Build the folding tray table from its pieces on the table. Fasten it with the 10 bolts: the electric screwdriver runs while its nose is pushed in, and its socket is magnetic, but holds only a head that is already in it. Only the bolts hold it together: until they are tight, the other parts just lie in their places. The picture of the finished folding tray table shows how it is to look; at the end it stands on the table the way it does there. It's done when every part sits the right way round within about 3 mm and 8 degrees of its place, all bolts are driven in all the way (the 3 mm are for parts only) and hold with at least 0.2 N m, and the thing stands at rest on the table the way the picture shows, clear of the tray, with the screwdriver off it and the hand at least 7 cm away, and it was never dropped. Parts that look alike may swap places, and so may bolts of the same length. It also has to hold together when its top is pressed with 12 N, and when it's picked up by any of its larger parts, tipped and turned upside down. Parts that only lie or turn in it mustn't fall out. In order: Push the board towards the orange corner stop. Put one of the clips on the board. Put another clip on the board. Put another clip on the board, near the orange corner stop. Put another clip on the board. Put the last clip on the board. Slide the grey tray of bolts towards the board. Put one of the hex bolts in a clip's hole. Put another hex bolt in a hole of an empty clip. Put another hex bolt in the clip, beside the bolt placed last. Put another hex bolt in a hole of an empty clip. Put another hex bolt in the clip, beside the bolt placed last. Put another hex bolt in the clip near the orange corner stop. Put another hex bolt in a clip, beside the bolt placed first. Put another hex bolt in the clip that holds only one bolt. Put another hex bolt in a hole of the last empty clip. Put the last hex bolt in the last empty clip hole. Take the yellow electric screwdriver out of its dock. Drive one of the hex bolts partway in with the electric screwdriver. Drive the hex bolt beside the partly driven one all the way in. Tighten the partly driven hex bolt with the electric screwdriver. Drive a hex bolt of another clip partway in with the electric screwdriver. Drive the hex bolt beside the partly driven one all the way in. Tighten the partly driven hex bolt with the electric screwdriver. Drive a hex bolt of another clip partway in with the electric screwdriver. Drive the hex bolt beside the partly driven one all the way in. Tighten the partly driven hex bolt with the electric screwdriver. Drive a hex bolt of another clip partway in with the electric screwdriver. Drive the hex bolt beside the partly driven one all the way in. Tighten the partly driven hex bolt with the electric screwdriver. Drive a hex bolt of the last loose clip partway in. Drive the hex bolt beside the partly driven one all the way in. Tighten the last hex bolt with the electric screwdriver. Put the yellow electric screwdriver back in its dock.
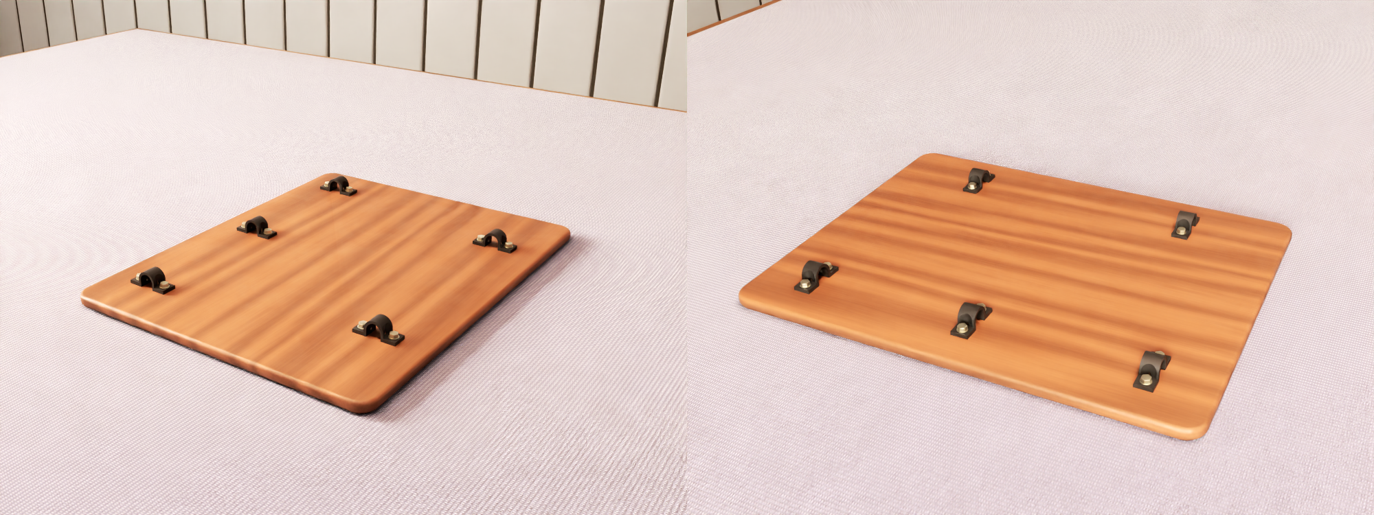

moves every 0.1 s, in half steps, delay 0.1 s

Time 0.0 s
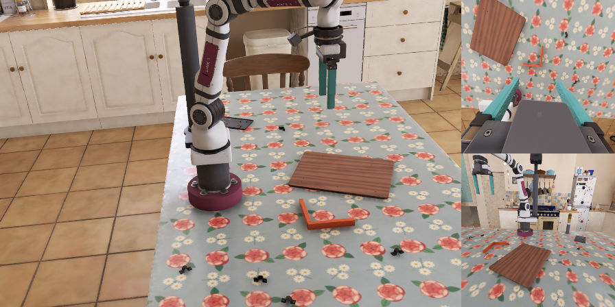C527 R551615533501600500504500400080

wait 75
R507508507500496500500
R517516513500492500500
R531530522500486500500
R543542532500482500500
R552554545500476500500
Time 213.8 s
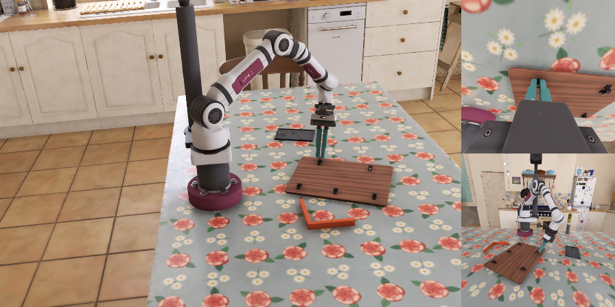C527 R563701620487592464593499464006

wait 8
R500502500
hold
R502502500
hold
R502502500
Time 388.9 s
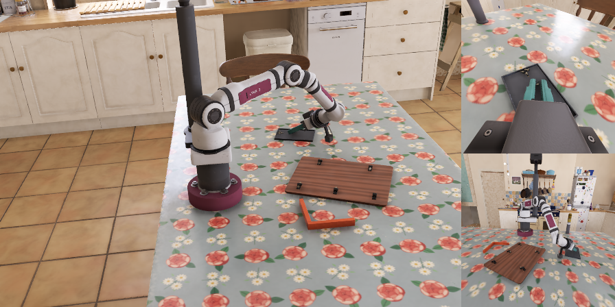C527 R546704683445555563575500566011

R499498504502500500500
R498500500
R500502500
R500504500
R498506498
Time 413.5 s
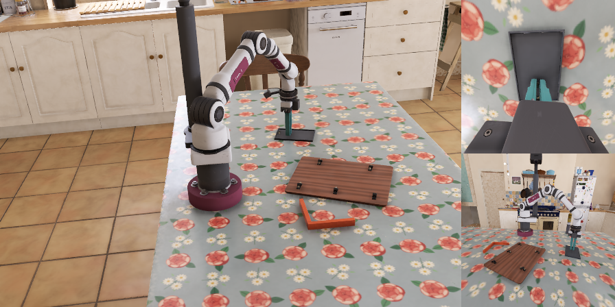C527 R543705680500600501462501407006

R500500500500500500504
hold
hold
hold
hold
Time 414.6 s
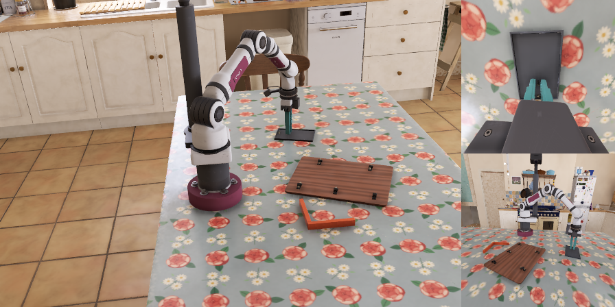C527 R543703680500600501462501407010

R500494500
hold
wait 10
R500498500
R500494500
R498490500498500498500
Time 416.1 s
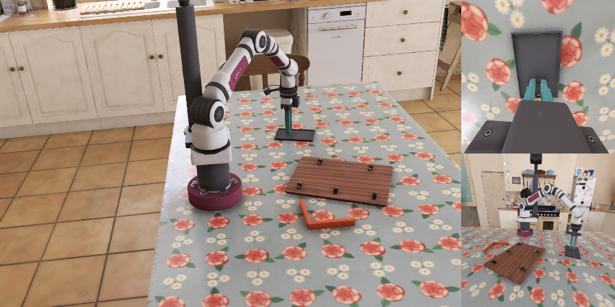C527 R543702680500600501462501407010

R498484500494500493500
R500480498493500485500
R503480493487500476500
R503482493483500465500
R505484493479500455500
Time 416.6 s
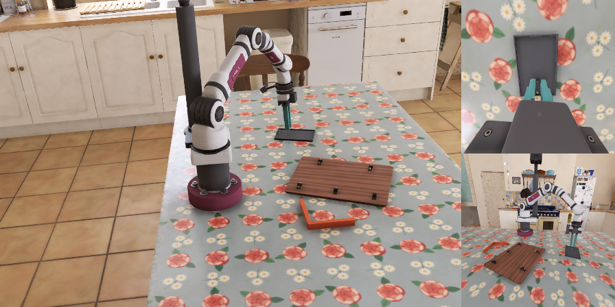C527 R542698679510599495462500407010

R505488495477500448500
R507492496474500444500
R508490498476500442500
R506490501478498443500
R507490503482498451500
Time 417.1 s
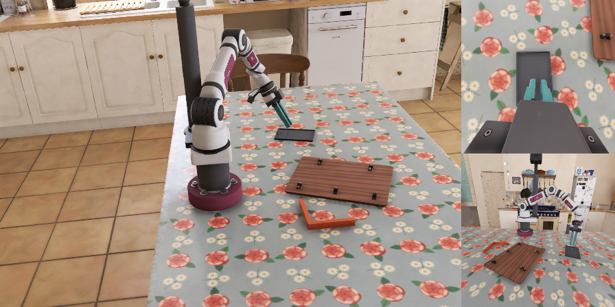C527 R544695678556579476462499408010

R505492503488498462500
R500494502493500475500
R498496502495500487500
hold
hold
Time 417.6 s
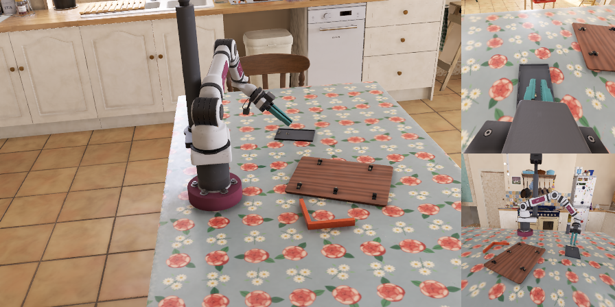C527 R544694679574561470462500407010

hold
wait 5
R500504500
R498508500
R498510500
R496512501
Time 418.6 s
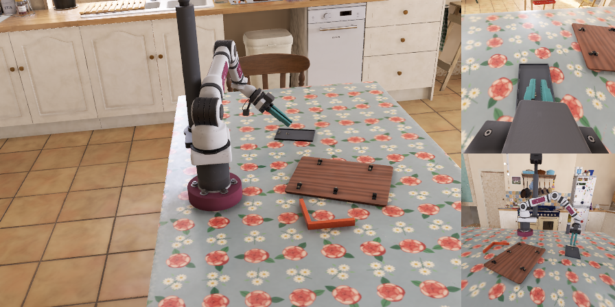C527 R544695679574560470462500407010

R496512503
R496510503
R496510501
R496512501
R495512503
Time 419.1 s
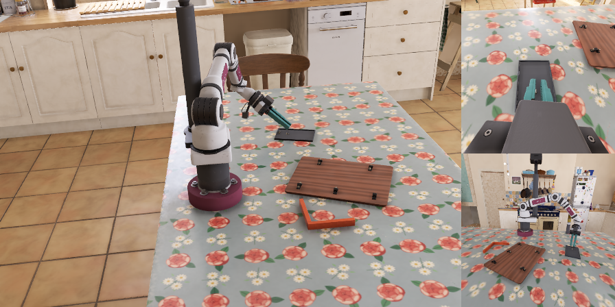C527 R543698679574560470462500407010

R495510503
R496510503
R496510503
R496510503
R498512500
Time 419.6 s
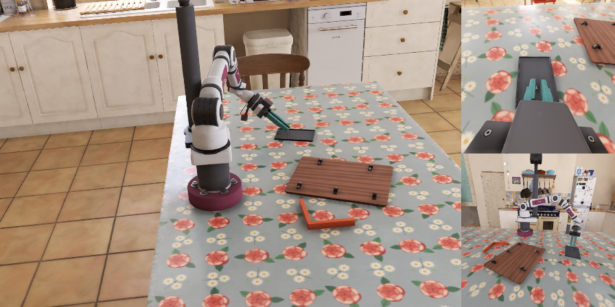C527 R542700680574560470462500407010

R500512500
R502512500
R502510500
R500508500
R500508500
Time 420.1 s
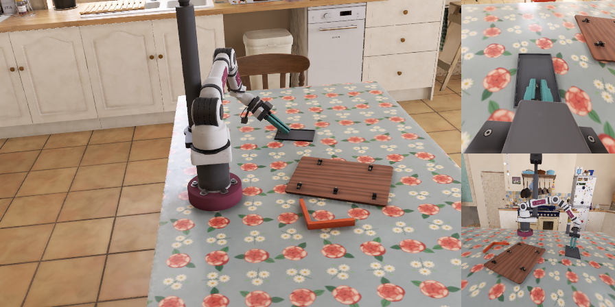C527 R542703680574560470462500407010

R502508502
R502506502
R500500500
hold
hold
hold
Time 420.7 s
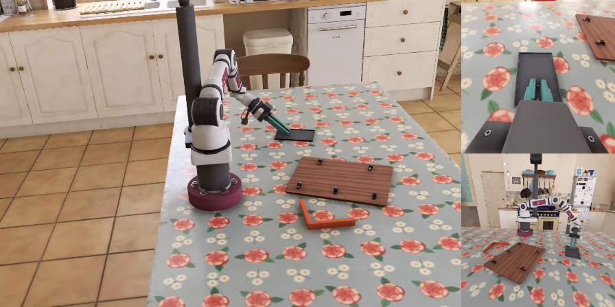C527 R542704680574560470462500407010

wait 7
R498500500
R498498500
hold
R500500500
R498504500
R498506500
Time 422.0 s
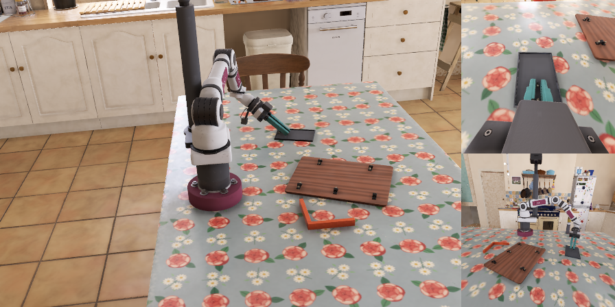C527 R542704680574560470462500407010

R500500500
hold
hold
hold
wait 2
R500500500500500500490
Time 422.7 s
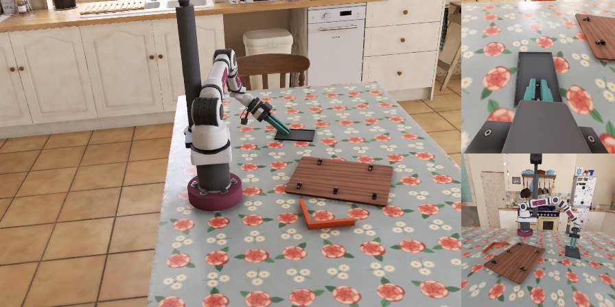C527 R542704680574560470462500407010

hold
hold
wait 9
R500498500
R498494500
R500486500
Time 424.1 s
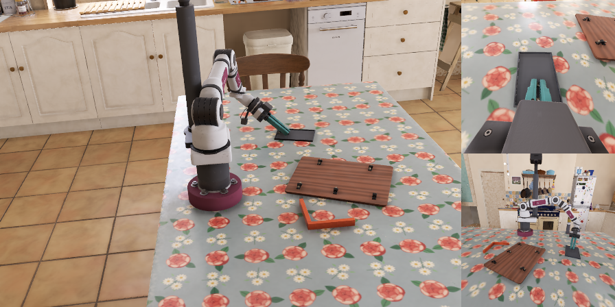C527 R542704680574560470462500407006

R502476498500500502500
R509470492503504504500
R518468480503510505500
R530472467504514509500
R545478448508522517500
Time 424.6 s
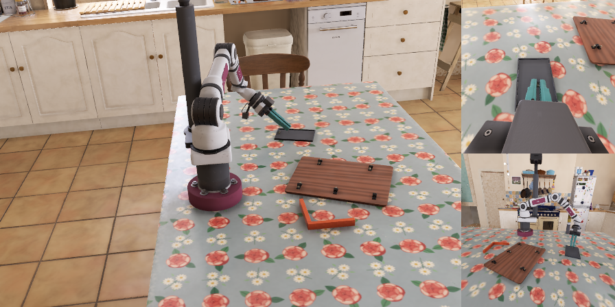C527 R545697677570564468459501409006

R552486434510528520500
R550490424513532522500
R546494417515532522500
R548496413517534523500
R549496410519534523500
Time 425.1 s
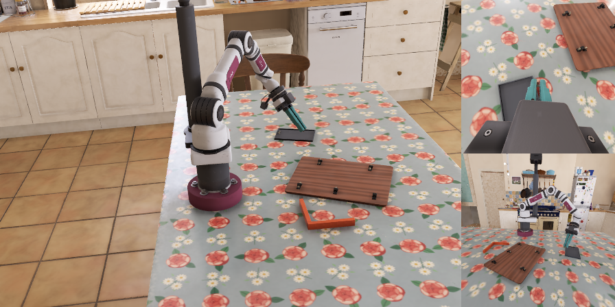C527 R556694661551577462439501421006

R546498407520534520500
R542498404520534518500
R536496405522536516500
R530496406524536516500
R522498408526534515500
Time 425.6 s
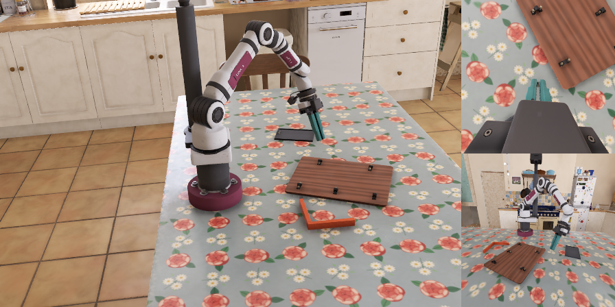C527 R568694637523592467417501444006

R516498407525534513500
R511500404525536511500
R507502403527536511500
R504504401528536509500
R503504403530536506500
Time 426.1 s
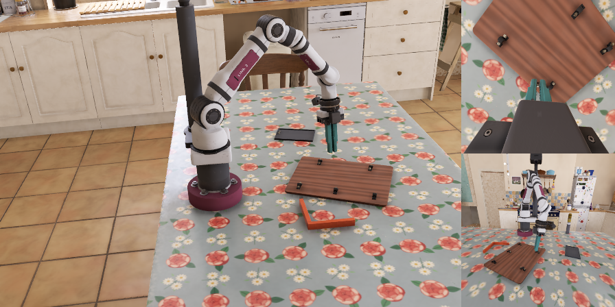C527 R573693612504599487404500473006

R499504404529538504500
R493502405529538502500
R487504409529538500500
R484504411530536498500
R480508412530536496500
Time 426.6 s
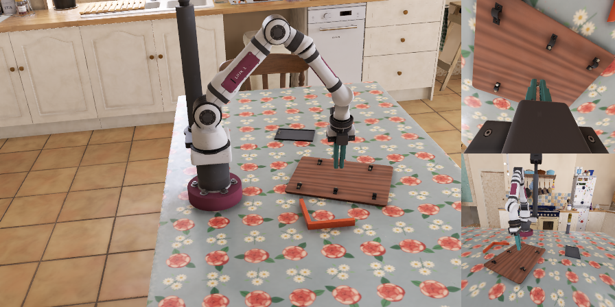C527 R572694584502598517401500510006

R477512417527534494500
R476518433522528496500
R480520453513522495500
R488520472507514496500
R493520487
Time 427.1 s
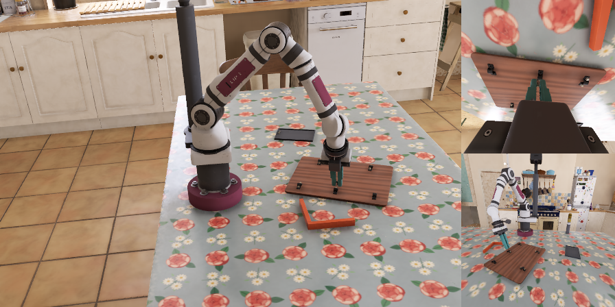C527 R567698567513593535406500534006

R497516496
R498510500500500500500
hold
hold
hold
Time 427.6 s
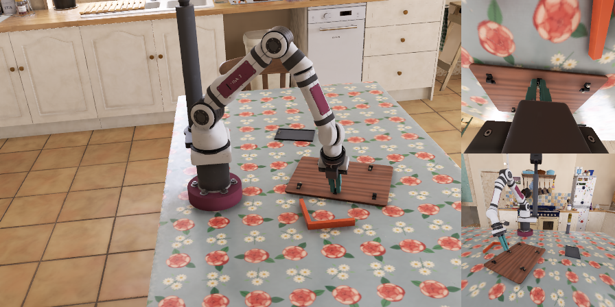C527 R566701565515592536407500537006

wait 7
R500502500
hold
R498502500
R498502500
R498502500
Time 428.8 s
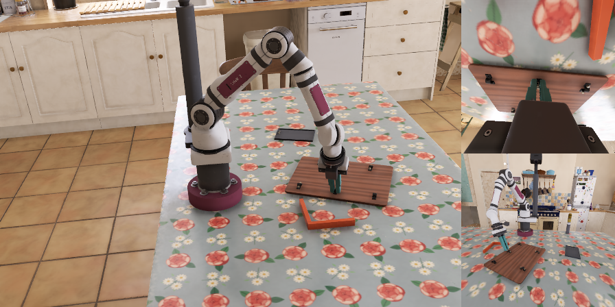C527 R566701565514592536407500537006

R498502500
R498504500
hold
hold
R498502500
hold
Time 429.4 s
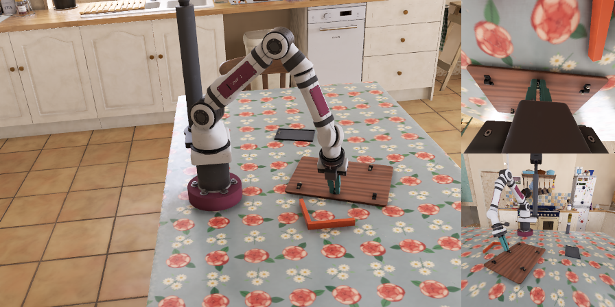C527 R566702565514592536407500537006

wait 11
R502500500
hold
hold
R500502500
hold
hold
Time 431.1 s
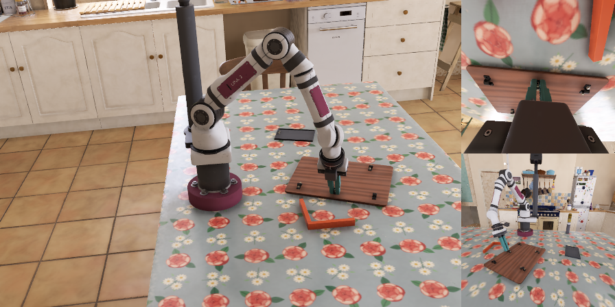C527 R566702565514592536407500537006

hold
hold
hold
hold
hold
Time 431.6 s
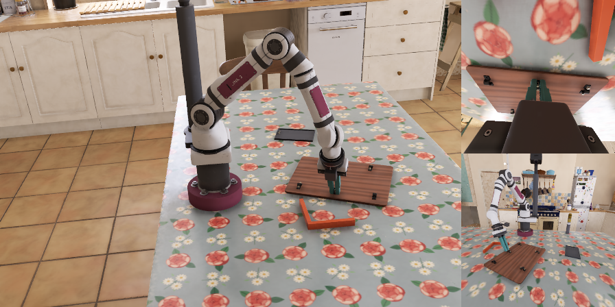C527 R566702565514592536407500537006

hold
hold
hold
hold
hold
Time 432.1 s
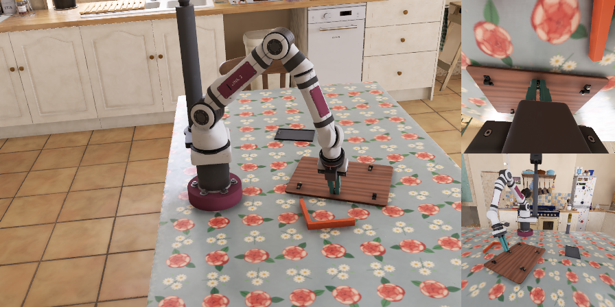C527 R566702565514592536407500537006

hold
R502502500
hold
hold
R500500502
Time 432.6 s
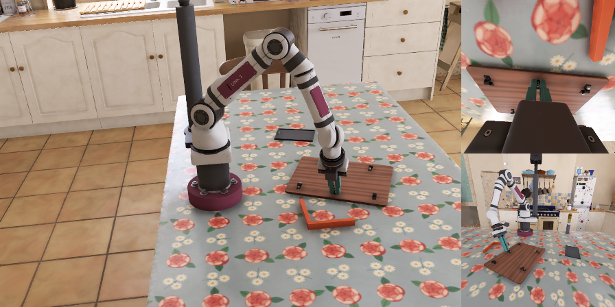C527 R566702565514592536407500537006

hold
R498500500
R498502498
hold
hold
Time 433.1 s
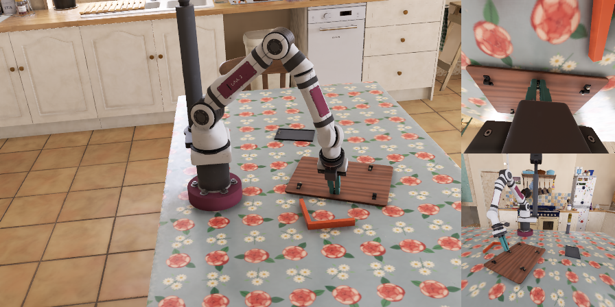C527 R566702565514592536407500537006

R502500498
hold
R502500500
R502502502
R500502502
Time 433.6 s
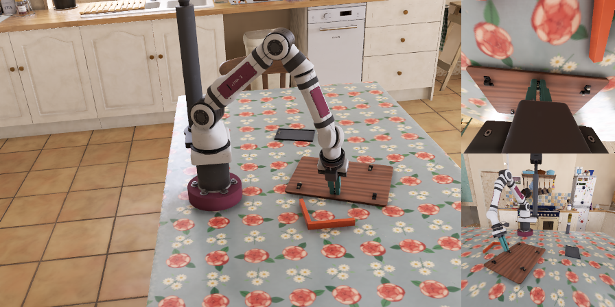C527 R566703565514592536407500537006

hold
R498500500
hold
hold
hold
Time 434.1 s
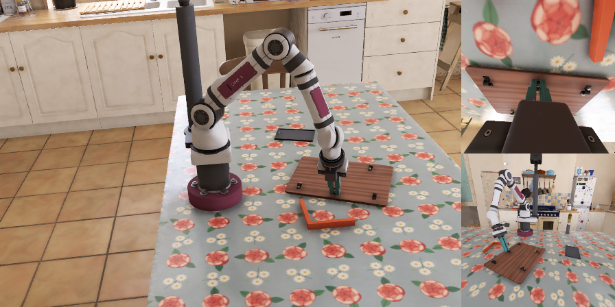C527 R566703565514592536407500537006

hold
hold
hold
hold
hold
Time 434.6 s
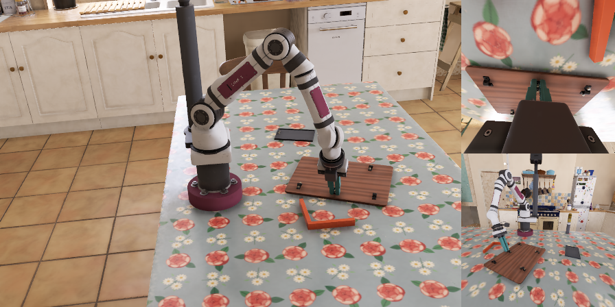C527 R566703565514592536407500537006

hold
hold
hold
hold
hold
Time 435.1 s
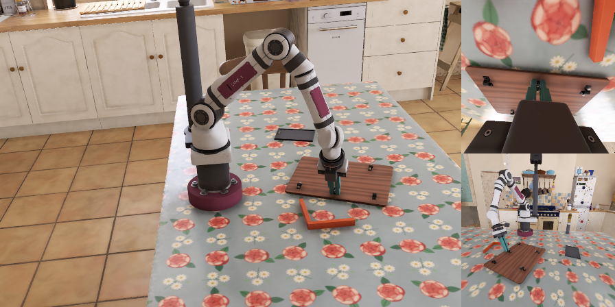C527 R566703565514592536407500537006

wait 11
R500502500
hold
R500502500
R498502500
R498502500
hold
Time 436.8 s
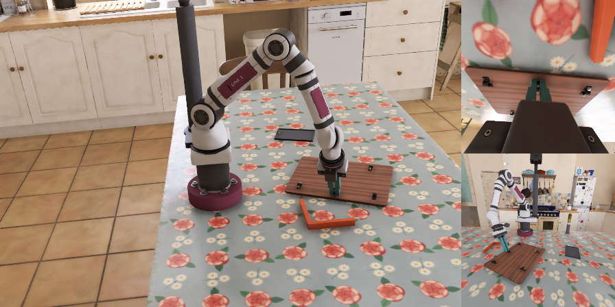C527 R566703565515592536407500537006

hold
hold
R500504500
hold
R500502500
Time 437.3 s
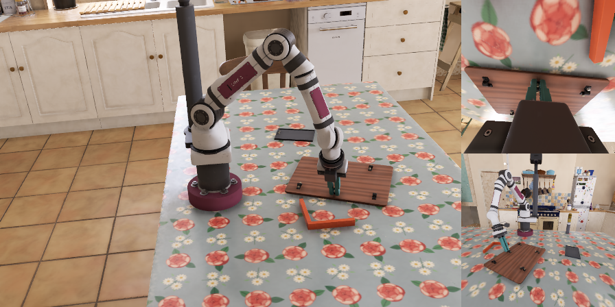C527 R566703565514592536407500537006

hold
hold
hold
hold
hold
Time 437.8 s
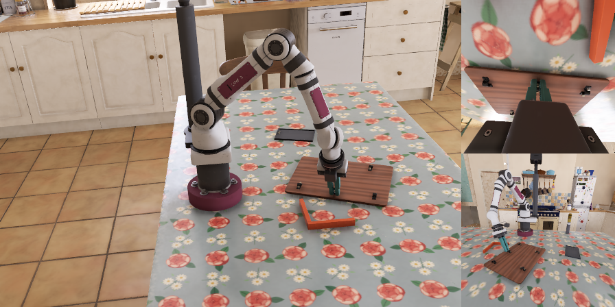C527 R565703565514592536407500537006

hold
hold
hold
hold
hold
